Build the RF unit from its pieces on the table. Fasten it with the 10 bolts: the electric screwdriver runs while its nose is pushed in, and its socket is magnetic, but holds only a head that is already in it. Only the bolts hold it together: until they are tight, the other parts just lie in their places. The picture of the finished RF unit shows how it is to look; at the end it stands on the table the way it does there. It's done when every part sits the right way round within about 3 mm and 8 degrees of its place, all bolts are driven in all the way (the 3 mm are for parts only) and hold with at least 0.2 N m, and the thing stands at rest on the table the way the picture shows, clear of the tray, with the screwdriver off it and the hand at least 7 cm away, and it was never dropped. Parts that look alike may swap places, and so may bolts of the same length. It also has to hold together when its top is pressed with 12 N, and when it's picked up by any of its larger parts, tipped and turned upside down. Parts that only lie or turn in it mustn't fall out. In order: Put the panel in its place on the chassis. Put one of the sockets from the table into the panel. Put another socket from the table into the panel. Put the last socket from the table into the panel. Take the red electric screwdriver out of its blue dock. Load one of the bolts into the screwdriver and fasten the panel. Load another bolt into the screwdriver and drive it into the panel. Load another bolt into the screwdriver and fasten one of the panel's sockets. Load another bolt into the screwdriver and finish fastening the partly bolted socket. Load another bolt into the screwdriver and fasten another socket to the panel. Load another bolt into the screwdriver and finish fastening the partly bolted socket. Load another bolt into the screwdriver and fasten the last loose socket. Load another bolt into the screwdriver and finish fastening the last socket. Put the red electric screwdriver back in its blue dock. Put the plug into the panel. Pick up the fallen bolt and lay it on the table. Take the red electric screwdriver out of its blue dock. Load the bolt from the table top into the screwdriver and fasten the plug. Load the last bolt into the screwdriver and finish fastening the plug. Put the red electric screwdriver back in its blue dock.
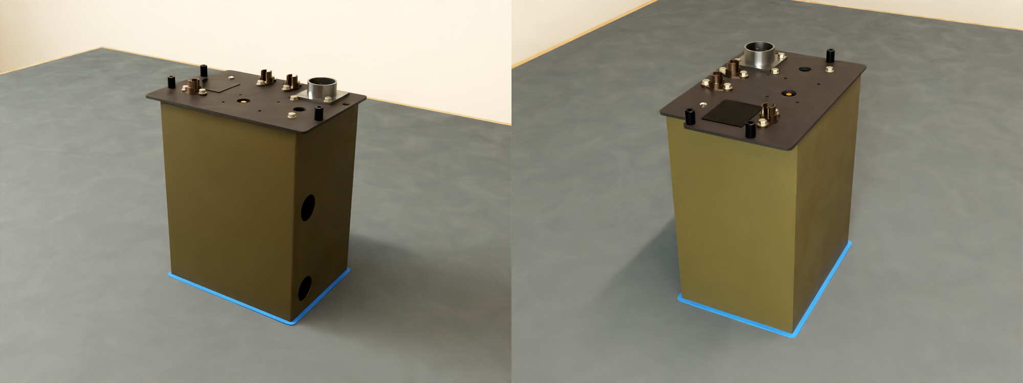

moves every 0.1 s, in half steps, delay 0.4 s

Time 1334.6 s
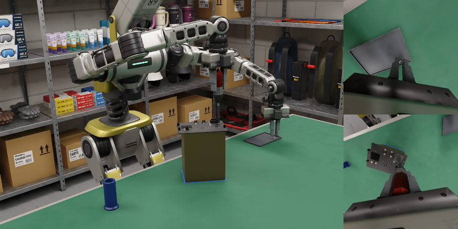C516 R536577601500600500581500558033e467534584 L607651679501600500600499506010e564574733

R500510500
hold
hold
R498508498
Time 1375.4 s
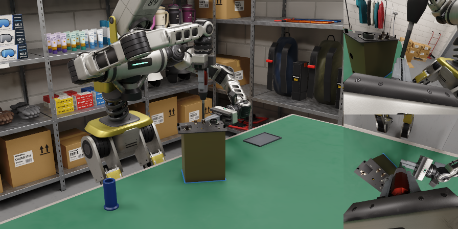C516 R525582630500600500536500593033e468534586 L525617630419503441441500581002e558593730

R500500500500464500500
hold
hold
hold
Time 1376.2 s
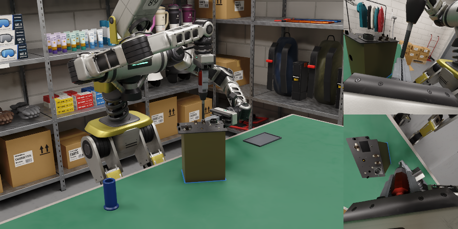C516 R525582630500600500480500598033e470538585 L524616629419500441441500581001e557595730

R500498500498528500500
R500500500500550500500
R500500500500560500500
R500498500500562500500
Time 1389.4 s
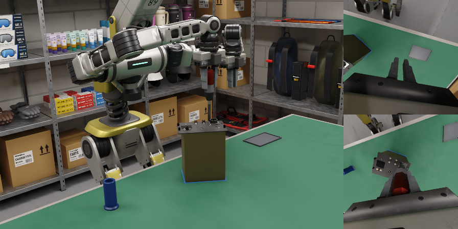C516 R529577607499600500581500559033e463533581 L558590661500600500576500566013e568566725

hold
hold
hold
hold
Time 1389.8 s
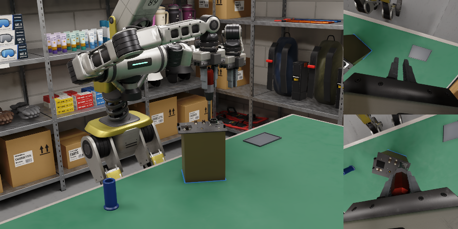C516 R529577607500600500581500559033e463532581 L558590661500600500576500565013e568566725

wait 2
R500504500
R500506500
R500508500
hold
R500508500
hold
R498508498
hold
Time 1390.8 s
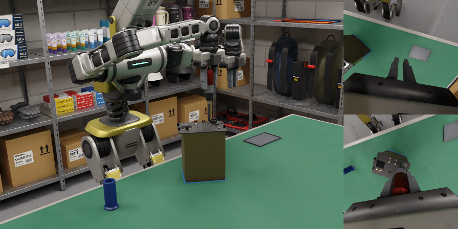C516 R529577607500600500581500559033e463532580 L558590661500600500576500565013e568566725

hold
R500508500
hold
R498510500
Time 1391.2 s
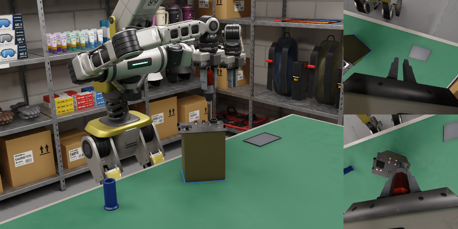C516 R529578607500600500581500559033e462533580 L558590661500600500576500565013e568566725

hold
hold
hold
R500510498
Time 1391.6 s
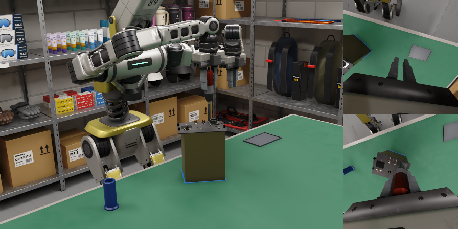C516 R529578607500600500581500559033e462533580 L558590661500600500576500566013e568566725

hold
hold
hold
hold
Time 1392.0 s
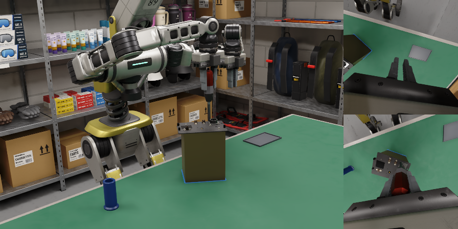C516 R529578607501600500581500559033e462533580 L558590661500600500576500566013e568566725

R498510500
hold
R498508498
hold
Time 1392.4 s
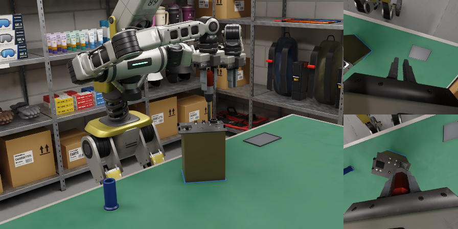C516 R529578607501600500581499559033e462533580 L558590661500600500576500565013e568566725

R500508498
R500510498
hold
hold
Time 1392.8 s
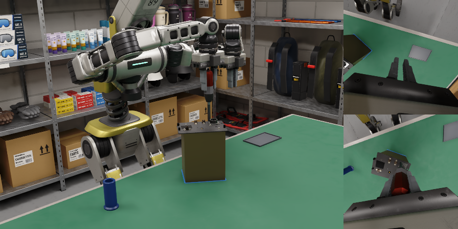C516 R528578607501600500581499559033e462533580 L558590661500600500576500565013e568566725

R500510498
hold
hold
R500510500
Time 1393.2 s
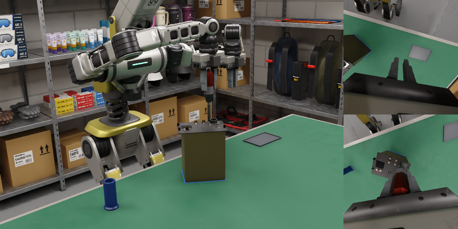C516 R529578607501600500581499559033e462533580 L558590661500600500576500565013e568566725

hold
hold
hold
hold
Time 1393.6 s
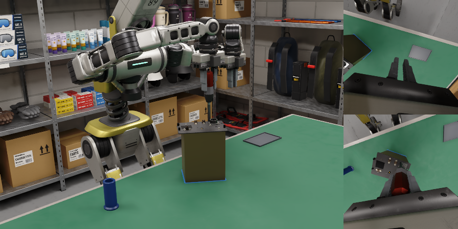C516 R529579607500600500581499559033e462533580 L558590661500600500576500565013e568566725

hold
hold
hold
hold
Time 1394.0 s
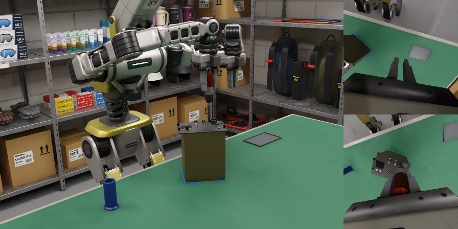C516 R529579607500600500581500559033e462533580 L558590661500600500576500565013e568566725

hold
hold
hold
hold
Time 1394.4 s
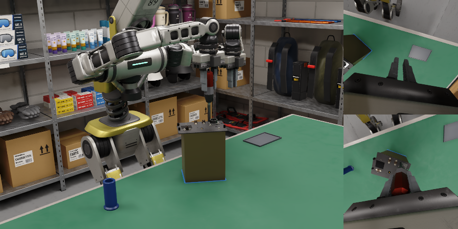C516 R529579607500600500581500559033e462533580 L558590661500600500576500565013e568566725

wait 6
R500506498
R500502498
R500498498
R500494498
R500490500
R500482500
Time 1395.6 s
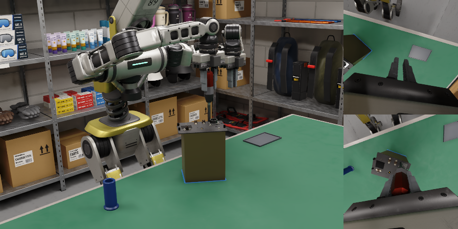C516 R529578607500600500581500559033e462533580 L558590661500600500576500565013e568566725

R498470500
R498466502
R500472500
R500478498
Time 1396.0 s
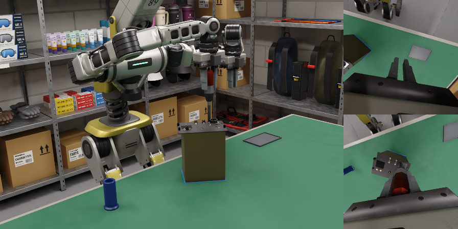C516 R529578607500600500581500559033e462533580 L558590661500600500576500566013e568567725

hold
R500494500
hold
hold
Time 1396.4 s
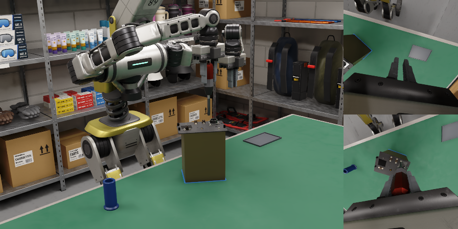C516 R529571607500600499581501559033e462530582 L558590661500600500576500565013e568566725

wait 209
R494496497
R487496489
R473494479
R462492470
R447492460
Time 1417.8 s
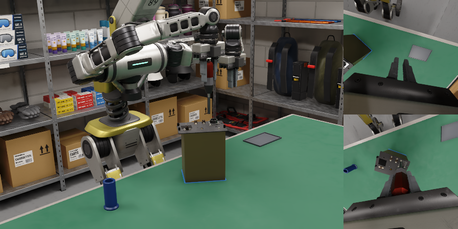C516 R529570607500600500581500559033e462530582 L558590661500600500576500565013e568566725

R432496449e432496453
R423498442
R421498439
R425502440
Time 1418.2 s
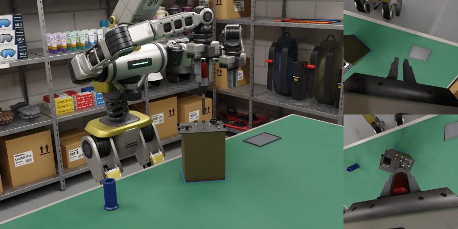C516 R523569603500600500581500559033e457529577 L558590661500600500576500565013e568566725

R427508442
R425512444
R421512447e417516475
R419514447
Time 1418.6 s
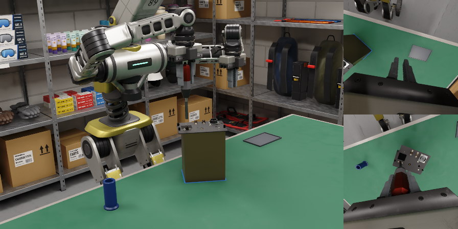C516 R506569589500600500581500559033e441530567 L558590661500600500576500565013e568567725

R419518445
R419522443
R419524443
R421524445e416528504
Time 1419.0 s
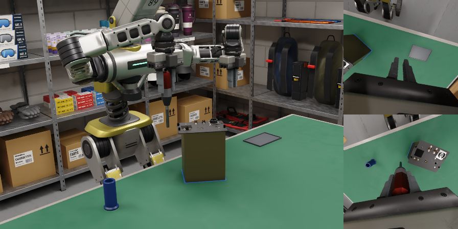C516 R491572579500600500581500559033e424534560 L558590661500600500576500565013e568567725

R425526444
R428530448
R428538450
R434542453
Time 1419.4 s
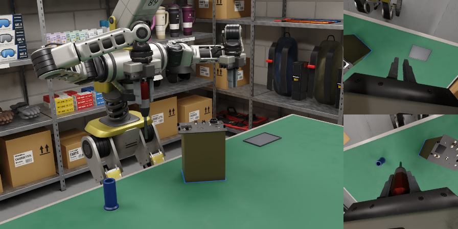C516 R472577565500600500581500559033e405541557 L558590661500600500576500565013e568567725

R440542454
R451538459
R460534466
R471528477
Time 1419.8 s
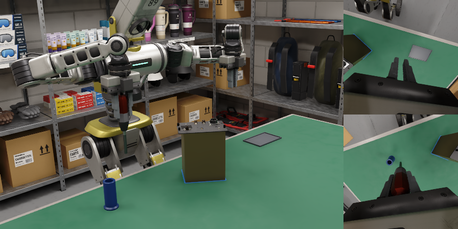C516 R456585554500600500581500559033e388548560 L558590661500600500576500566013e568567725

R482522486
R493512493
R498506496
R500502498
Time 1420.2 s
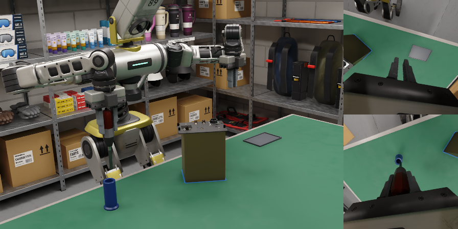C516 R446594546500600500581500559033e378554563 L558590661500600500576500566013e568567725

R500500500500502500500
hold
hold
hold
